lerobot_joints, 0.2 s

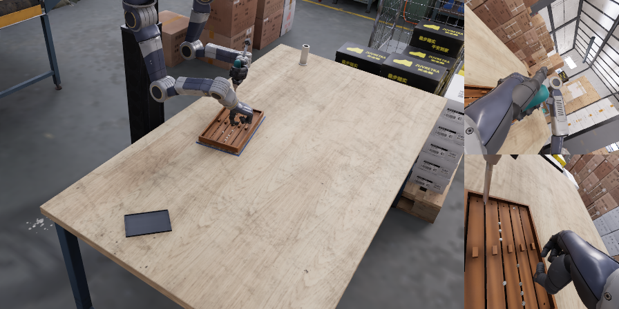R joints 7 28 -5 80 35 -89 -58, 527 -127 65, 0 0 -100, 48 88 0, 4, tips 18 33 106, 18 61 108, 6 44 75, -10 40 66, -21 39 60. L joints 41 -7 -39 99 94 -71 9, 384 -25 232, -28 -94 22, -96 29 2, 0, tips 65 -96 78, 21 -44 88, 5 -37 80, -11 -34 73, -30 -53 78. Torso joints 575. Base. Camera 1277 -1450 1115, -40 68 -62, 83 55 7
{"right_j1.pos": 6.7, "right_j2.pos": 28.4, "right_j3.pos": -5.0, "right_j4.pos": 79.6, "right_j5.pos": 34.9, "right_j6.pos": -89.0, "right_j7.pos": -58.1, "right_grip.pos": 4, "right_thumb_x.pos": 17.5, "right_thumb_y.pos": 33.5, "right_thumb_z.pos": 106.3, "right_index_x.pos": 18.3, "right_index_y.pos": 60.8, "right_index_z.pos": 107.9, "right_middle_x.pos": 6.3, "right_middle_y.pos": 43.7, "right_middle_z.pos": 74.6, "right_ring_x.pos": -9.6, "right_ring_y.pos": 40.0, "right_ring_z.pos": 66.3, "right_little_x.pos": -21.2, "right_little_y.pos": 39.1, "right_little_z.pos": 59.6, "left_j1.pos": 40.8, "left_j2.pos": -7.3, "left_j3.pos": -39.0, "left_j4.pos": 98.9, "left_j5.pos": 94.3, "left_j6.pos": -70.9, "left_j7.pos": 8.5, "left_grip.pos": 0, "left_thumb_x.pos": 65.1, "left_thumb_y.pos": -96.2, "left_thumb_z.pos": 78.2, "left_index_x.pos": 21.1, "left_index_y.pos": -44.3, "left_index_z.pos": 87.6, "left_middle_x.pos": 4.6, "left_middle_y.pos": -37.1, "left_middle_z.pos": 80.2, "left_ring_x.pos": -11.1, "left_ring_y.pos": -33.8, "left_ring_z.pos": 73.4, "left_little_x.pos": -29.6, "left_little_y.pos": -52.8, "left_little_z.pos": 78.2, "t1.pos": 575.3, "forward.pos": 0.0, "left.pos": 0.0, "turn_left.pos": 0.0}

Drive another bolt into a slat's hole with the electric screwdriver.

{"right_j1.pos": 6.7, "right_j2.pos": 28.4, "right_j3.pos": -5.0, "right_j4.pos": 79.5, "right_j5.pos": 34.9, "right_j6.pos": -89.0, "right_j7.pos": -58.1, "right_grip.pos": 4, "right_thumb_x.pos": 17.2, "right_thumb_y.pos": 33.8, "right_thumb_z.pos": 106.4, "right_index_x.pos": 18.1, "right_index_y.pos": 60.0, "right_index_z.pos": 107.7, "right_middle_x.pos": 6.3, "right_middle_y.pos": 43.8, "right_middle_z.pos": 74.7, "right_ring_x.pos": -9.6, "right_ring_y.pos": 40.0, "right_ring_z.pos": 66.4, "right_little_x.pos": -21.1, "right_little_y.pos": 39.1, "right_little_z.pos": 60.4, "left_j1.pos": 41.7, "left_j2.pos": -10.8, "left_j3.pos": -35.9, "left_j4.pos": 100.9, "left_j5.pos": 92.8, "left_j6.pos": -75.6, "left_j7.pos": 8.0, "left_grip.pos": 0, "left_thumb_x.pos": 64.7, "left_thumb_y.pos": -95.4, "left_thumb_z.pos": 79.7, "left_index_x.pos": 21.2, "left_index_y.pos": -43.7, "left_index_z.pos": 81.9, "left_middle_x.pos": 4.6, "left_middle_y.pos": -38.0, "left_middle_z.pos": 75.1, "left_ring_x.pos": -11.1, "left_ring_y.pos": -34.1, "left_ring_z.pos": 70.8, "left_little_x.pos": -29.5, "left_little_y.pos": -52.3, "left_little_z.pos": 77.4, "t1.pos": 575.4, "forward.pos": 0.1, "left.pos": -0.2, "turn_left.pos": 0.0}
